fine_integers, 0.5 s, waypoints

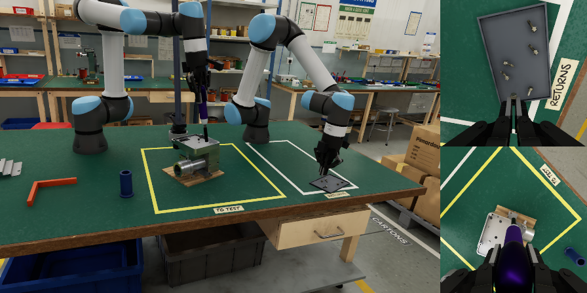R 443 -10 329, 6 15 -99, 71 -70 -6, 34. L 597 453 70, -3 -5 -100, 98 19 -4, 3. Camera 1445 -291 544, -88 32 -36, 32 95 7
44292,-979,32949,-27906,-11571,-1773,3365,59689,45313,7035,19937,24116,-874,286

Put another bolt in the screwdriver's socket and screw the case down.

42157,696,32391,-23466,-9758,-7290,2391,57181,38209,10162,11589,29181,-3603,0
